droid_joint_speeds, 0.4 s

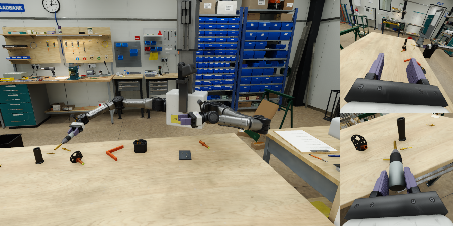R joints 100 92 -119 61 0 42 -95, 461 -769 74, 93 19 -32, 20 -98 0, 37. L joints 89 58 -76 122 -106 12 22, 512 113 311, 50 -87 1, -87 -50 0, 56. Torso joints 138. Base. Camera 1494 407 689, -89 -33 -32, -35 94 -1

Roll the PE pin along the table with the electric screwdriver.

[0.03, 0.02, 0.14, -0.05, -0.24, 0.17, 0.17, 1.00, 0.00, 0.00, 0.00, 0.00, 0.00, 0.00, 0.00, 0.41, 0.000, 0.000, 0.000, 0.000]
